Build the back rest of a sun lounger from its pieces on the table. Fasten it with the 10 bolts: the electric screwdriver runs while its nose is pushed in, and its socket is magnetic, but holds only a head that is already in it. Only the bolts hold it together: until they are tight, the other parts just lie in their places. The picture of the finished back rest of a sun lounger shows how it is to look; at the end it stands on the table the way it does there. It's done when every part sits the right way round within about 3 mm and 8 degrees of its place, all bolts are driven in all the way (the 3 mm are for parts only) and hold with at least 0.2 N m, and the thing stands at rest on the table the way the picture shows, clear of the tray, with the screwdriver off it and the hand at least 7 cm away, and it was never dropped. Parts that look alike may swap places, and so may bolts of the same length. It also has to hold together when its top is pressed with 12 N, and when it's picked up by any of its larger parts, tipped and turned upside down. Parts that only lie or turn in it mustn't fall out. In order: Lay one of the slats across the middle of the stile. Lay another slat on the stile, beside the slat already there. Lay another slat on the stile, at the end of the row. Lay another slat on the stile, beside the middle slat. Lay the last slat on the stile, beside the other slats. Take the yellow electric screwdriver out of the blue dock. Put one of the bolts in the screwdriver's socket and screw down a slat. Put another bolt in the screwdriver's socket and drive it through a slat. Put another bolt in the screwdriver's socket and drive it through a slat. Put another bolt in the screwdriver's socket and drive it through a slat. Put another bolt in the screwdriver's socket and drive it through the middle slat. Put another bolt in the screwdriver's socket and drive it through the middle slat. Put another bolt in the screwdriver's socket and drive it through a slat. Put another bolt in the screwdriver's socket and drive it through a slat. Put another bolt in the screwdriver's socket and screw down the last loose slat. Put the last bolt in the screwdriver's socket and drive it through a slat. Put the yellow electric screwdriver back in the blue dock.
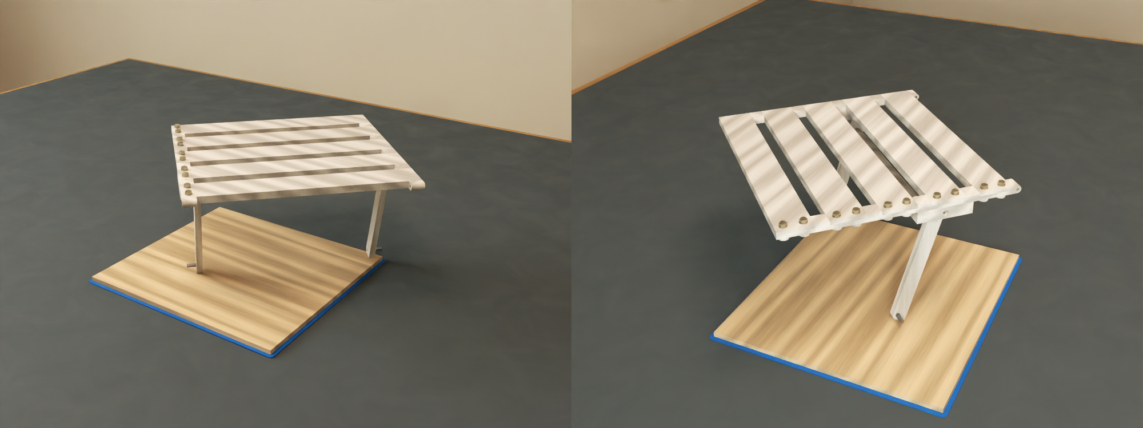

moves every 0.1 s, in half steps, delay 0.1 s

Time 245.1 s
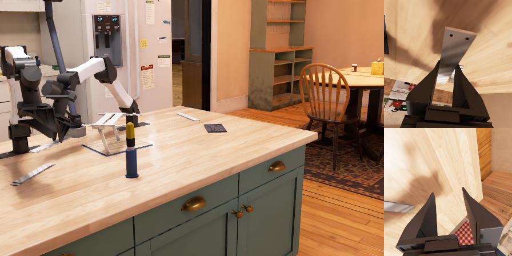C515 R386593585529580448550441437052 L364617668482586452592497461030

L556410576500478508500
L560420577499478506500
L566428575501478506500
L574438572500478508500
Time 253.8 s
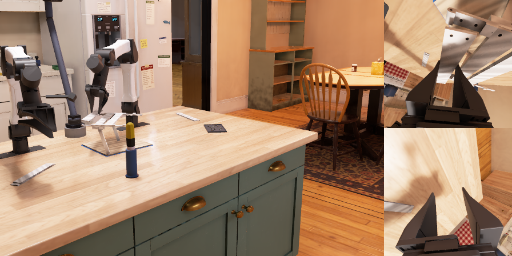C515 R386593585529580447550441437052 L397601697488585448599507488030

L501514506
L500508508500502500500
L501504512
L500506518504502499500
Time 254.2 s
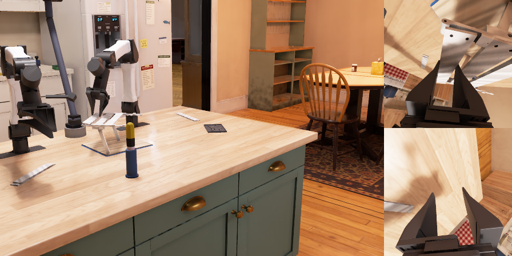C515 R386593585529580447550441437052 L397604698488585449599507488030

L501512524508502500500
L502516526512502499500
L502520526516502498500
L504522528520500498500
L505524530522500497500
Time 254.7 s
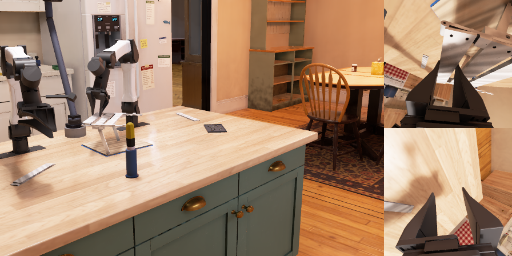C515 R386593585529580447550441437052 L397604698488585449599507488030

L507526529522500497500
L512524528520500496500
L520522524517498494500
L531522520514496491500
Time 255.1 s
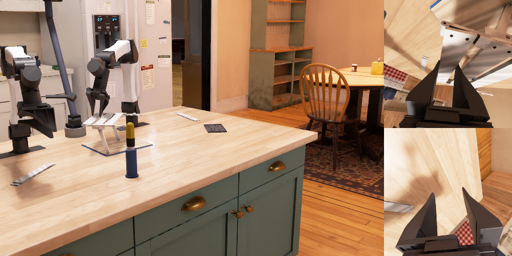C515 R386593585529580447550441437052 L397605698488586450599506488030

L537522518512494489500
L539522518511494487500
L540522516511494485500
L538520516510494481500
L536520514511494475500
L536520514511496469500
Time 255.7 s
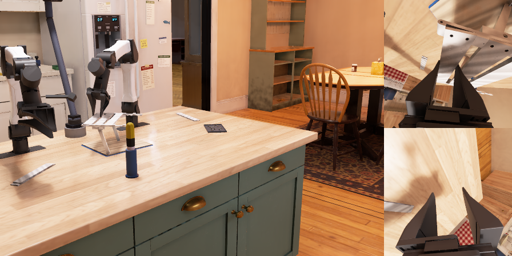C515 R386593585529580447550441437052 L398605698490586450599505488030

L536520514511496465500
L536520514511496465500
L533520517511496469500
L523522519511498477500
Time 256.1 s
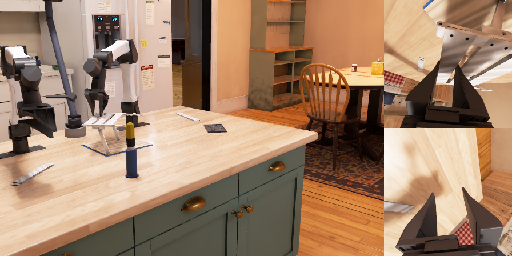C515 R386593585529580447550441437052 L398605698498587450599496488030

L515526521513500487500
L511526522515500493500
L509526523515500495500
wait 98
R503500495
R497506507499496504500 L509524521513500495500
R493514522498492511500 L508522517511498495500
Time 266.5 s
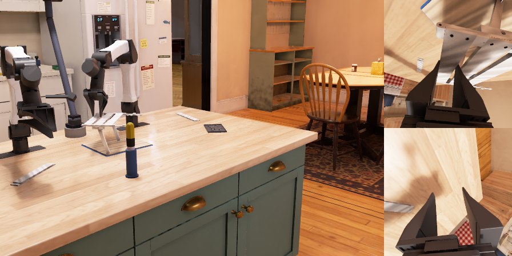C515 R386593585529580447550441437052 L398605698499587450599494488030

R477530542500486520500 L507518513509498496500
R463544562502480526500 L510514508507498496515
R456552576501474533500 L507512505505498497506
R453554582498472537500 L507510503503498497500
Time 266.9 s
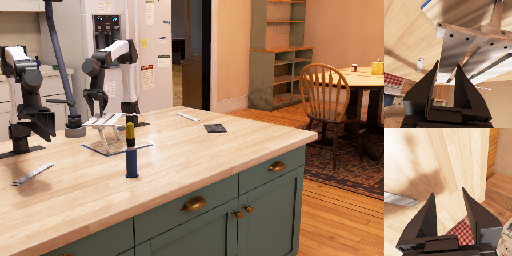C515 R382599592523584450562448441052 L398605698499586450599495488040

R451556585497470540500 L509508502
R448558586497470540500
R445562584499470539500 L507502503503500497500
R447564584499472539500 L506494501
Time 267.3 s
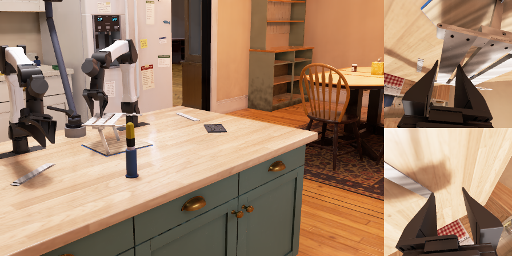C515 R373609606512587452581464454052 L398605698499587450599494488036

R451564585499472539500 L503476497
R456564586497472542500 L500456492498500500500
R460560587497474540500 L500450490
R467554581498478537500 L498460492
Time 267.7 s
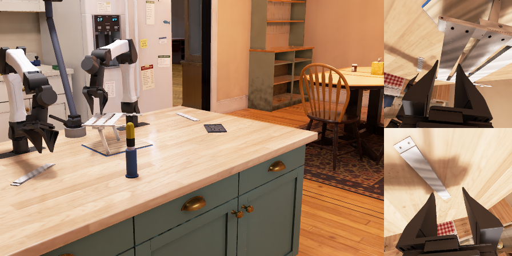C515 R365621621498589454594485468052 L398600698499587450599494488036

R472544566497482531500
R478532548497488523500 L502492500
R484518528497492513500
R491508514
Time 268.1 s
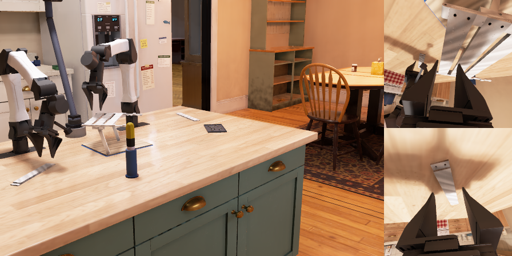C515 R361628631488587452598501478052 L398597698499587450599494488036

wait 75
L500498498
hold
hold
hold
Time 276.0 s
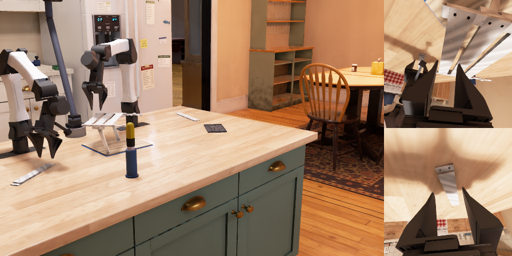C515 R361629632488587452598502479052 L398597698499586450599494488036

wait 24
R496508501500500502500
R498522498502500502500
R497536497504500501500
R497550495506500501500
R492550492
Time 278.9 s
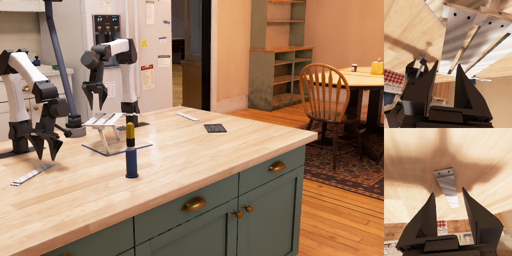C515 R361632631488587453598502479052 L398597698499586450599494488036

R490540492504500501500
R492526494
R495516497
hold
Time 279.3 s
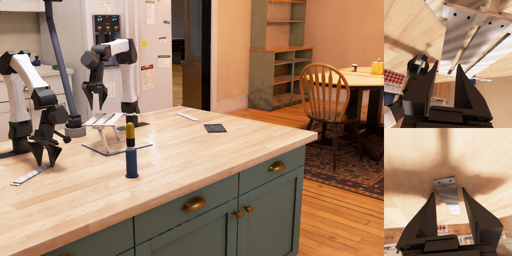C515 R360637630488588454598503479052 L398597698499586450599494488036

R498512498
R498510498502500502463
hold
hold
hold
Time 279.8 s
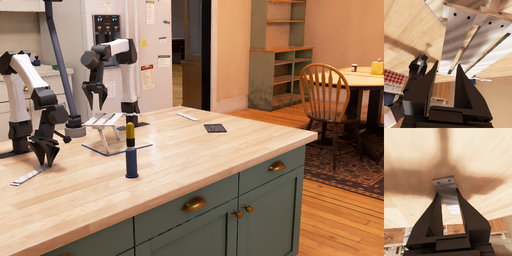C515 R360637630488588454598502479030 L398597698499586450599494488036

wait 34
R498504498500500502500 L504498499500498502500
R503492497500500498500 L514492499496496509500
R510474498500498492500 L524488499492494520500
R518454500500494484500 L538484498489490535500
R533432503498490472500 L546482496487488544500
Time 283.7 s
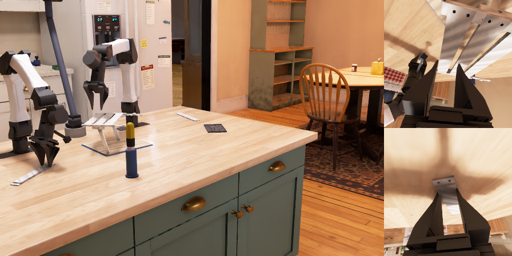C515 R361636630489588454598502480030 L399596697496586448599498490036

R550414505497486458500 L549478489485486551500
R559408509497484449500 L549474479484486555519
R565406514500482445500 L550474466486486556500
R569408517500482445500 L550472456486486556500
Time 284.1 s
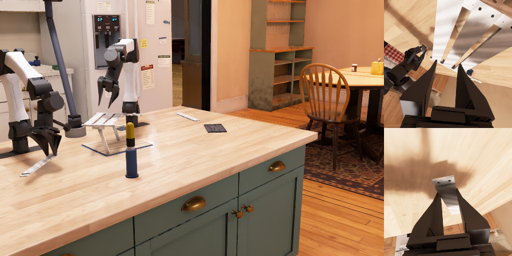C515 R367625631510588454597482486030 L407593695478578441597525497051

R574410520500482445500 L548470448488486556500
R579410521500482445500 L547472444490486556500
R581406523500482445500 L550472440492488557500
R583404524502484444500 L553464435490488556500
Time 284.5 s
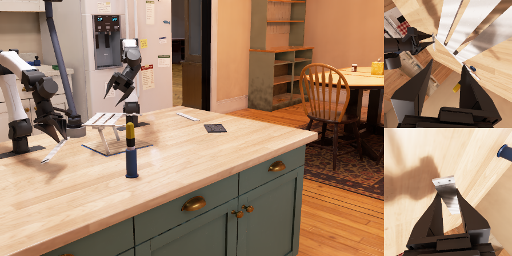C515 R380610637544580460587450497030 L416588686458560432581559502055

R586406526502484444500 L553458433488488556500
R584412528504484444500 L552456431488488554500
R582422527505486448500 L550460429490488556500
R580428529507486449500 L549464427492490555500
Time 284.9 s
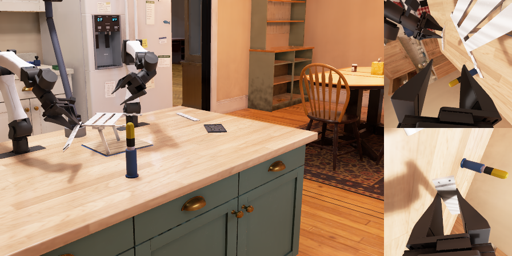C515 R392599641567567467571430501030 L424582677447543427560580503055

R579428531507484451500 L543466427493492553500
R581426531507482451500 L534464423493494551500
R580426529507482451500 L516462418495496550500
R580424529507482451500 L505464415496498548500
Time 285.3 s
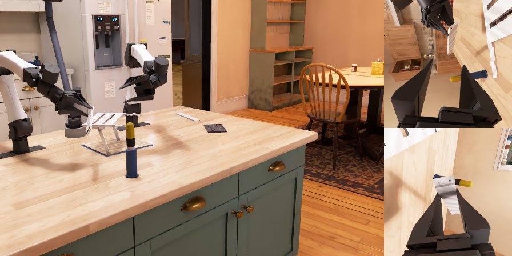C515 R406585645586544475547412503030 L430576664442522422532595503055

R580416527507482449500 L501466414496498546500
R574418526506484454500 L493470422497498540500
R556434522506486464500 L486476440497500531500
R539448518503488475500 L486482458497502521500
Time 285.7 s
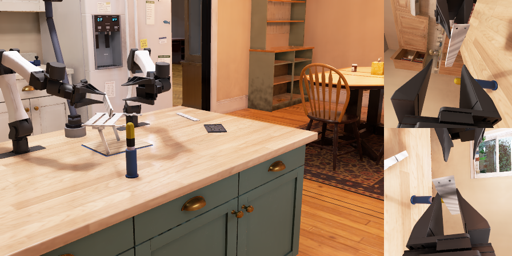C515 R419573649597519485520402503030 L432571650440504420505600502055

R523462511500492484500 L492490475
L497496486499500504500
R507478505498498492500 L498500492
hold
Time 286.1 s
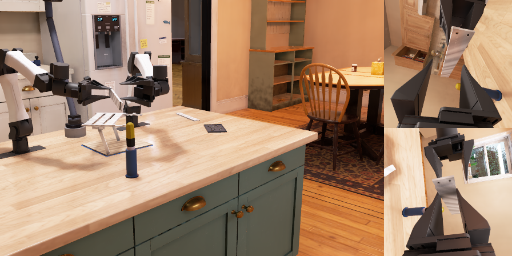C515 R423569651599511489511401501030 L430568645440498420496600501055

hold
hold
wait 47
L496502491
L488504482498500502500
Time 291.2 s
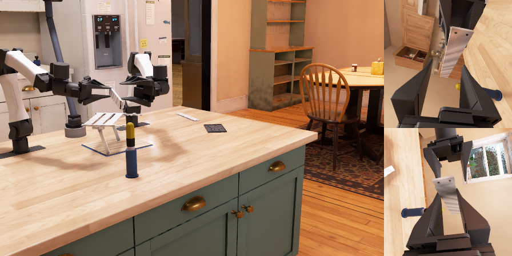C515 R423568651599510489511401501030 L430568645440498420496600501055

L482508473501500504500
L476512466503502505500
L476514464
L479510470503500503500
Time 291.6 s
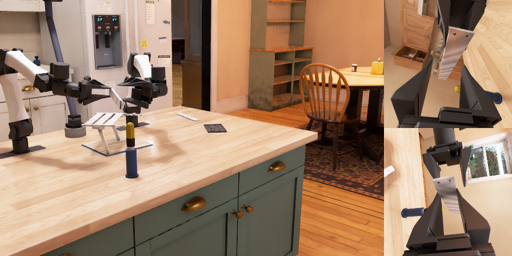C515 R423568651599510489511401501030 L428569642439498420494600502055

L485508477
hold
L495506489
hold
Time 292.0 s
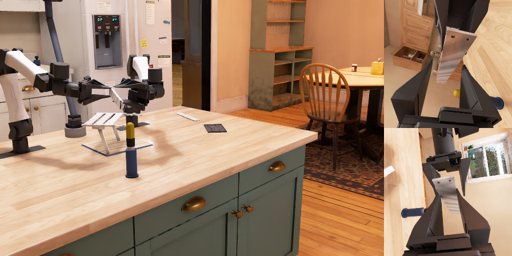C515 R423568651599510489511401501030 L425570639439498421494600502055

L496506493502500502460
hold
hold
hold
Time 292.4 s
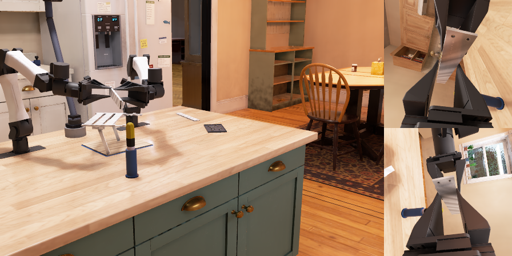C515 R423568651599510489510401501030 L425570639439498421494600502030

hold
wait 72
R505486503499498496525
R505488503
R503490503
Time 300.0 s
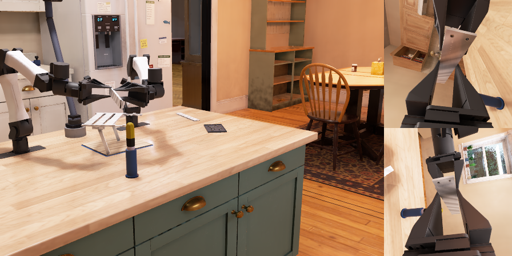C515 R423568651599510489510401502054 L425570639439498421494600502030

R503496503500498498500
R498502502502500502500 L497506495
R485504499 L500504498
R471504498500502502500 L505504505502500500500
R455502502 L512504516503500493500
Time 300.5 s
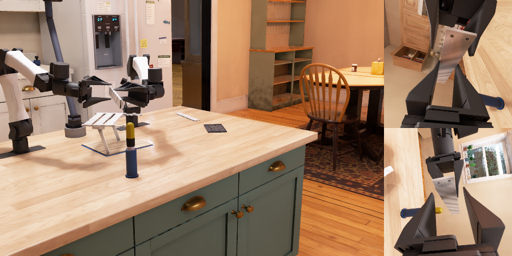C515 R423568651599510489510401501055 L426570639439498420494600502030

R449502503498500502500 L515508529503500485500
R456502504 L516512546504500470500
R466504506 L517510558501502459500
R479506505500500502500 L514504564498502447500
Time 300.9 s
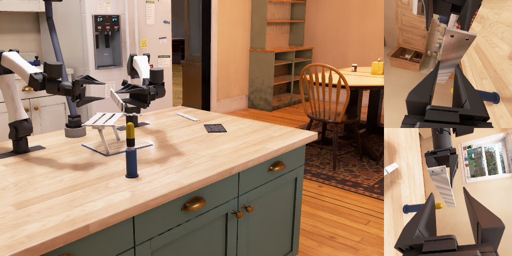C515 R416567651599510488510401502055 L427573642439504421501600505030

L507504566497504443500
L495506567501508440500
L490508566503510442500
L494506565503510442500
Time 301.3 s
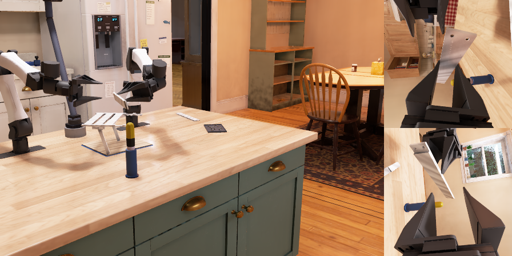C515 R414567651599510488510401502055 L428577652441525423532594506030

L493506567503512440500
L493504567503512440500
L495504567503512440500
L498508566504514438500
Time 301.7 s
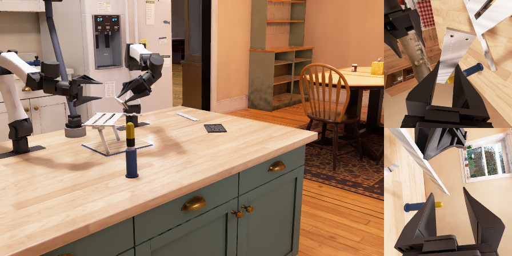C515 R414567651599510488510401502055 L427583665450550429565575507030

L501510567508514437500
L503510567510514436500
L505508567508514437500
L507508568508516437500
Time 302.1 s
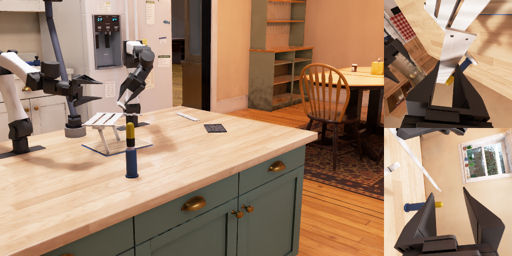C515 R414567651599510488510401502055 L428587676467570437589546505030

L507514568509516439500
L506524564511516438500
L505532560509514441500
L505540558510514442500
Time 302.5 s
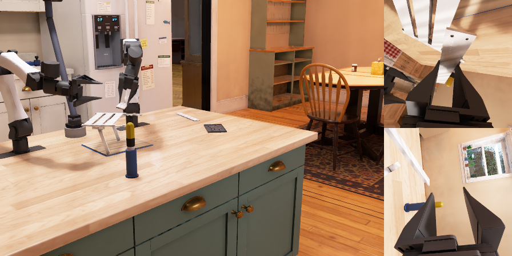C515 R414567651599510488510401502055 L429589685487580442599516499030

L506540552509512447500
L506532538505510458500
L506520525501508469500
hold
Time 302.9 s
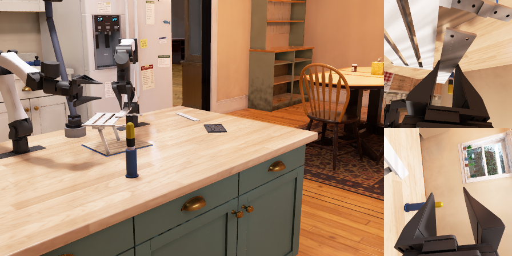C515 R414567651599510488510401502055 L430598695510585448598483491030

hold
hold
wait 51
L500496498
L500500500
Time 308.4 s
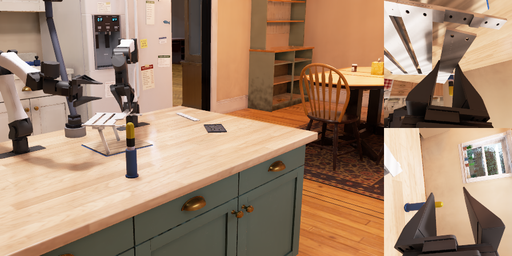C515 R414567651599510488510401502055 L431599696513585449597479490030

L502506500
L502512500497500497500
L504516499
L504516501
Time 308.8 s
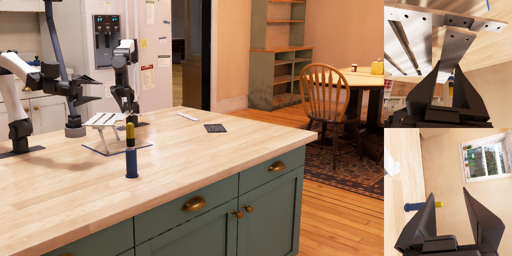C515 R414567651599510488510401502055 L431601696513585449597479490030

L503512503498500498500
L504508507500500498500
L502504510
L504506516502500498500
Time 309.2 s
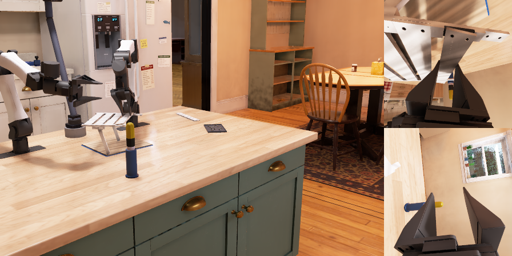C515 R414567651599510488510401502055 L431603697514585449597479490030

L507508521506500499500
L505512521512500497500
L503516524516500498500
L506518525518500498500
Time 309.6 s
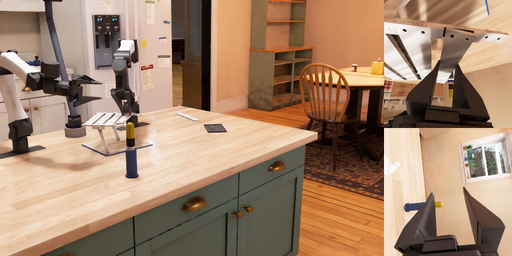C515 R414567651599510488510401502055 L431603697513585449597478490030

L504520528522500497500
L502522528522500497500
L500522529522502499500
L494520526518502500500
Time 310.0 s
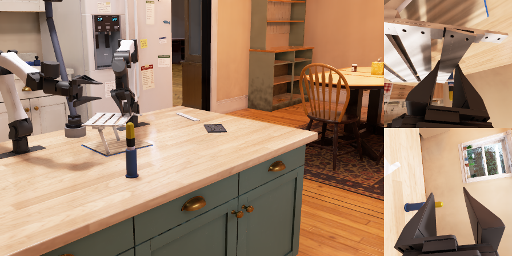C515 R414567651599510488510401502055 L431604697513586451597479489030

L480520521513504505500
L473520518512504508500
L462520515510506510500
L462518513508506510500
L461520511509506512500
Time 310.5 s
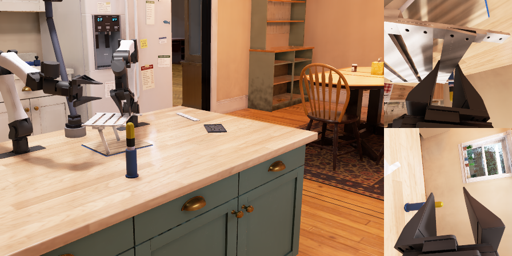C515 R414567651599510488510401502055 L430604697512586451597480488030

L464520512510506518500
L466520514511506522500
L467522516512506528500
L467522516513504532500
L469524517513504532500
